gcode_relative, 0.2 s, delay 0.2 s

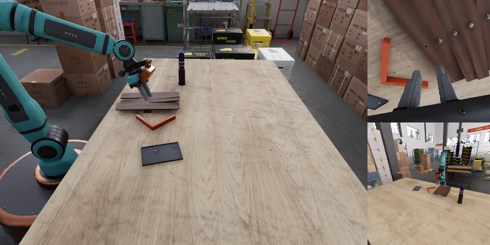R 552 17 86, 35 -13 -93, 39 92 1, 25. Base. Camera 601 -898 572, 10 81 -58, 99 -14 -1

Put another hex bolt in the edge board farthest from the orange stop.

G91 G1 X13.1 Y-29.5 Z-0.1 A5.8 B5.6 C-13.6 S24.9
